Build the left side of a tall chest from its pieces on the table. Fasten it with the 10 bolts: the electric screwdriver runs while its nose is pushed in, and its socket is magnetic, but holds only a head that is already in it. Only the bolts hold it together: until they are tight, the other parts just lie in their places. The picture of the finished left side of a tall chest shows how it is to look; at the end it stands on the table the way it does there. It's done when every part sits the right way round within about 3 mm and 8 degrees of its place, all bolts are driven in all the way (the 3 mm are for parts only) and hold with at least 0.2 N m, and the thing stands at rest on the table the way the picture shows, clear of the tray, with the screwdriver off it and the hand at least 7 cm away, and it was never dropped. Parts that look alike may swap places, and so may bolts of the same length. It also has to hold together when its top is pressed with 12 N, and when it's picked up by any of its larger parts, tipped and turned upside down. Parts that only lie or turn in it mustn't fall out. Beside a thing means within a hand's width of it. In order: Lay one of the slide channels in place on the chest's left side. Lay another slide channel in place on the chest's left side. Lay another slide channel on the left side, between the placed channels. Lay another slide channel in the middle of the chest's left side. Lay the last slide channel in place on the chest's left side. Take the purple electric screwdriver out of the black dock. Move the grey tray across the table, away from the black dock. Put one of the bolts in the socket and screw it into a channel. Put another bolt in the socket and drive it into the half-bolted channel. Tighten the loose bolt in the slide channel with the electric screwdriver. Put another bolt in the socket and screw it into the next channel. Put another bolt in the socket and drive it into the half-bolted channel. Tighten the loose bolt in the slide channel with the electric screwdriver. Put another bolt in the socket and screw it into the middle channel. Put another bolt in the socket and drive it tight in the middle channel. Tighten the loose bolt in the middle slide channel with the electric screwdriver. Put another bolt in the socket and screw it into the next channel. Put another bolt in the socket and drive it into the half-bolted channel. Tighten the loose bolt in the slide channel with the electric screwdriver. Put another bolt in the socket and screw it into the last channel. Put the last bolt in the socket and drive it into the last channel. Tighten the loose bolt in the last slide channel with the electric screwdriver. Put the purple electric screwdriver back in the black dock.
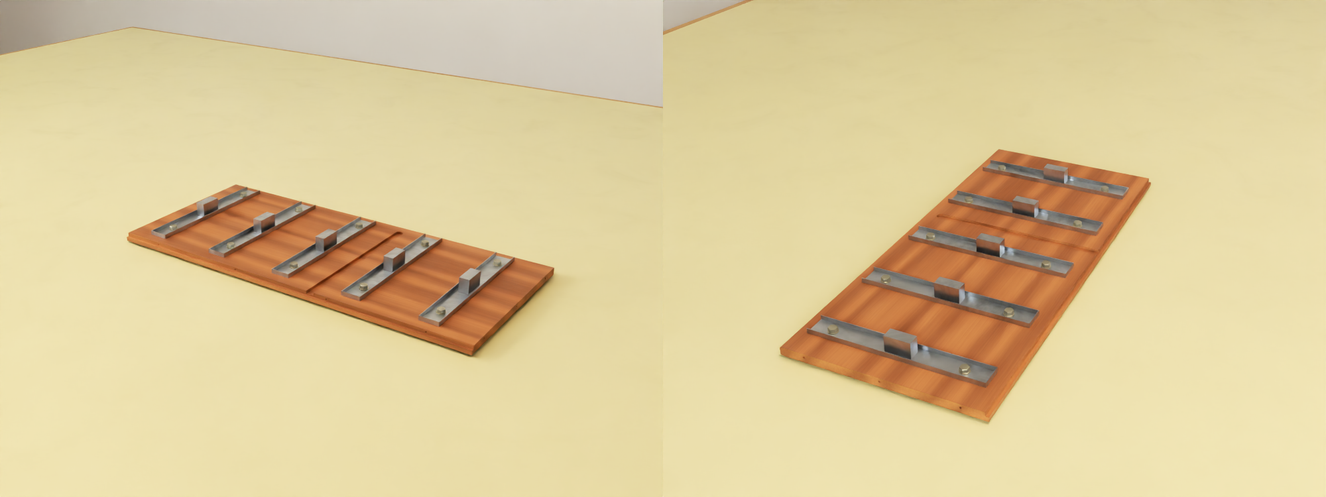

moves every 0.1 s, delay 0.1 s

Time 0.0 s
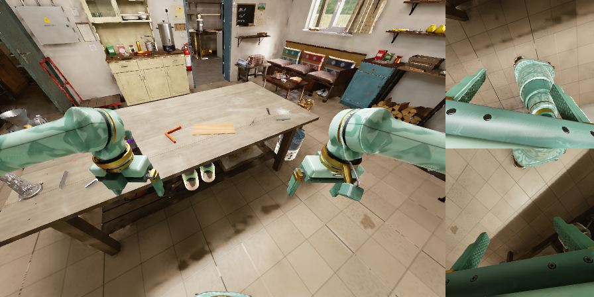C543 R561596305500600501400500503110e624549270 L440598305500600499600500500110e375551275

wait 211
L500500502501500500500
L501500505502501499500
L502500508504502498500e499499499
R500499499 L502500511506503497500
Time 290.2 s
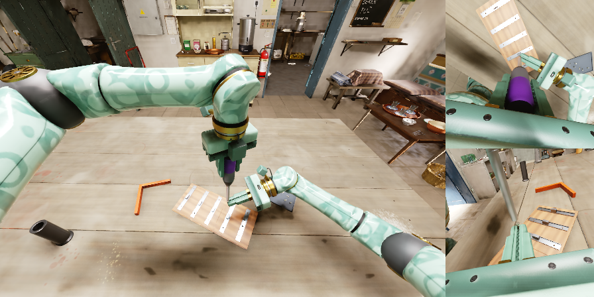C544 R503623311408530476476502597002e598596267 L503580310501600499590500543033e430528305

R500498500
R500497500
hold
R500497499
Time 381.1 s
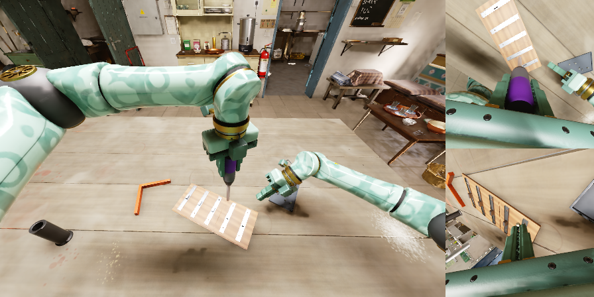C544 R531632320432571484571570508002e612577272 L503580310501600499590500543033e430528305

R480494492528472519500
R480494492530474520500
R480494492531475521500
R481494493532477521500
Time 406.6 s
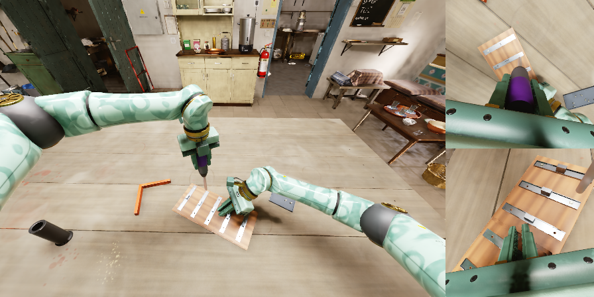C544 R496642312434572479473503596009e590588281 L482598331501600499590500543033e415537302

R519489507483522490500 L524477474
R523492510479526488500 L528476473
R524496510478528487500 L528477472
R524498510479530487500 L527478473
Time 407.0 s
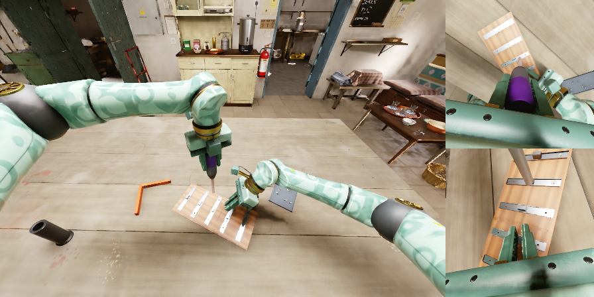C543 R503637315438576481503527596009e594585281 L491589322500600499590500543033e421532304

R525499510480531487500 L525481475
R525499509480531488500 L519485482
R526500510481531488500 L511490488
R525500511482532488500 L505494494
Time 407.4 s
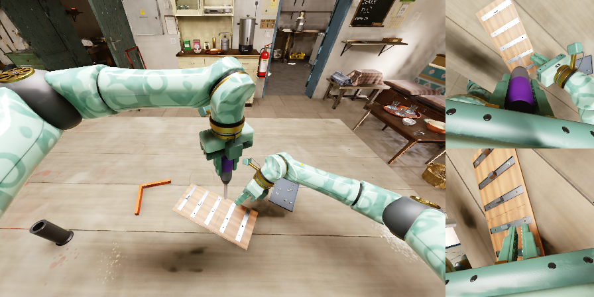C543 R514637319445582483550549572009e598581281 L502581312500600499590500543033e429528305

R525500511482533488500
R525501511483533489500
R525501511483533489500e505499498
R525500511484534489500
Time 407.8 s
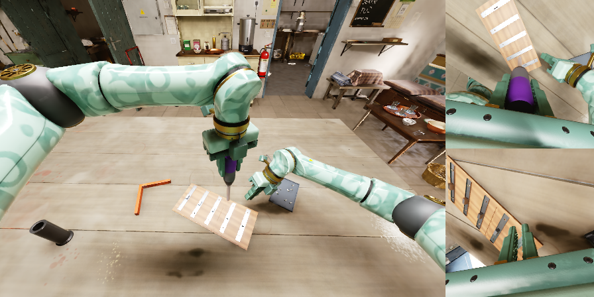C543 R525637324452586486582550526009e602579280 L503580310501600499590500543033e430527305

R525499510485534489500
R526498510486534490500
R526499510487535490500
R526500510488536490500
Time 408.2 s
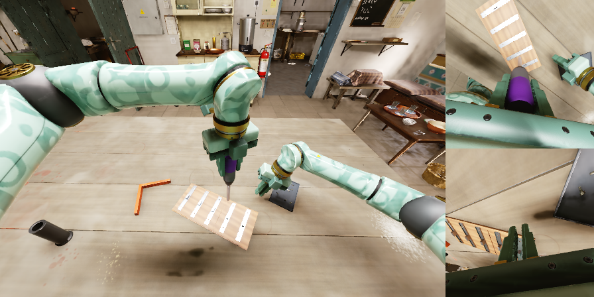C543 R536637329459590488588537471009e604578279 L503580310501600499590500543033e430527304

R525499509488536491500
R526499510489536491500
R526499510490536491500 L500499499
R524500510491535492500
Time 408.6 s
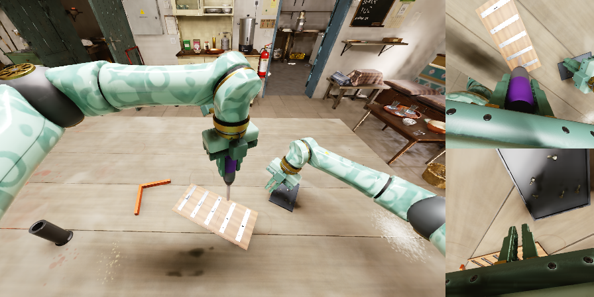C543 R547636333466594492563516424009e606576278 L503580310501600499590500543033e430527304

R522501509492533493500
R516506506494525494500
R511511504497516496500
R505511501499508498500
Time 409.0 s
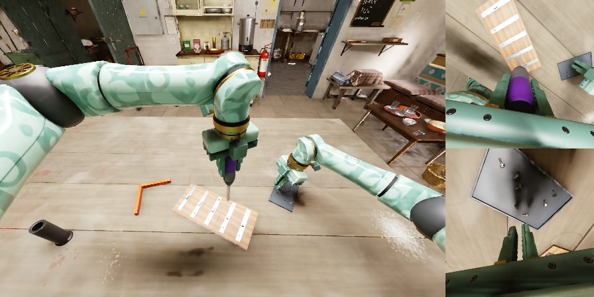C543 R556637337473596495523501403009e607576278 L503580310501600499590500543033e430527304

R502509500
R500505500
hold
hold
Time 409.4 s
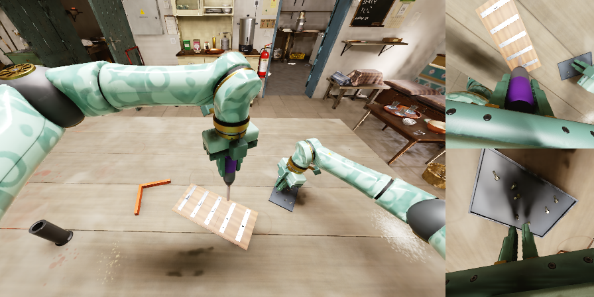C543 R558641337475597496516500401009e606578277 L503580310501600499590500543033e430527304

R500499499
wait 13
R500501500
R501503500500501500500
R502504500
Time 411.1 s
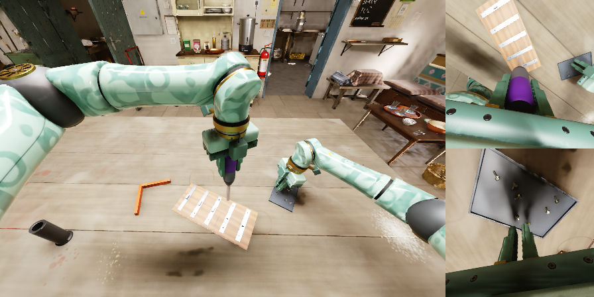C543 R558642337475597496516500401009e606578277 L503580310501600499590500543033e430527304

R502504500500501500500
R502505500
R502505500
R501504500
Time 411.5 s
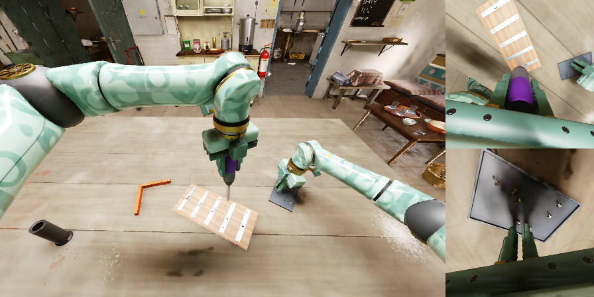C543 R559644337475597496514500401009e606579277 L503580310501600499590500543033e430527304

R500504500
R500504500
R500503499
R500499499
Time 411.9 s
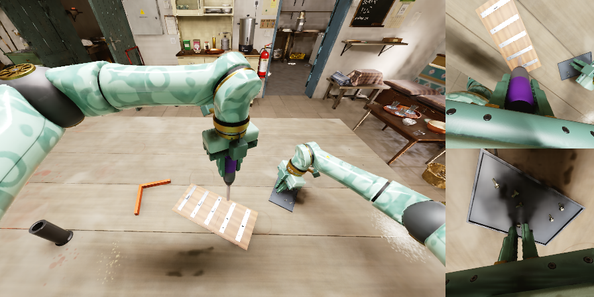C543 R559646338474597496514500401009e605579277 L503580310501600499590500543033e430527305

hold
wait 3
R500500500
hold
hold
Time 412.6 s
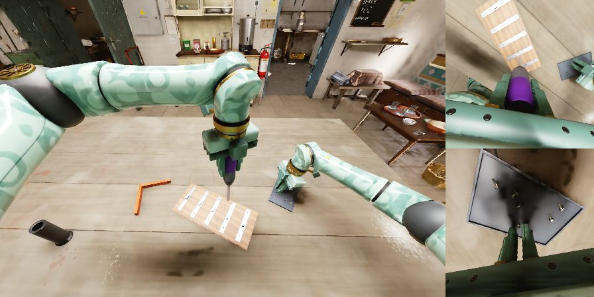C543 R559646338475597496514500401009e605579277 L503580310501600499590500543033e430527304

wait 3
R500499500500501500497
hold
R499500499500500500497
R499500499
hold
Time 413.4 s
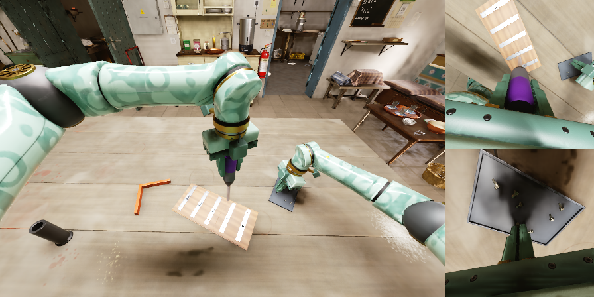C544 R559646338475597496514500401002e605579277 L503580310501600499590500543033e430527304

R500500500500500500509
hold
hold
hold
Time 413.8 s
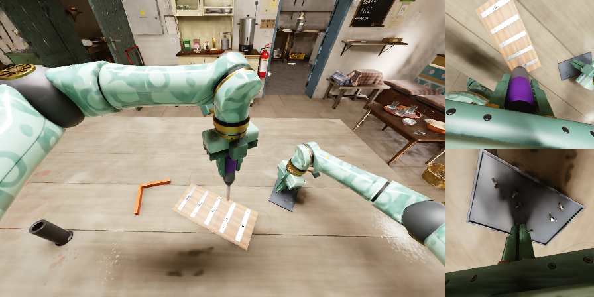C543 R559646338475597496514500401002e605579277 L503580310501600499590500543033e430527305

hold
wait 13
R500499499500500500505
R500496499
R500491499
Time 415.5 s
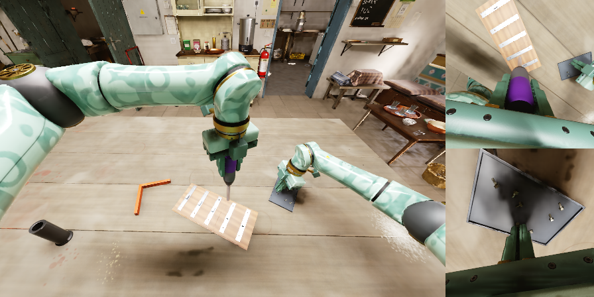C544 R559645338475597496514500401002e605579277 L503580310501600499590500543033e430527304

R498485499501497501500
R495481497502492502505
R489483495504482505500
R484488492506472509500
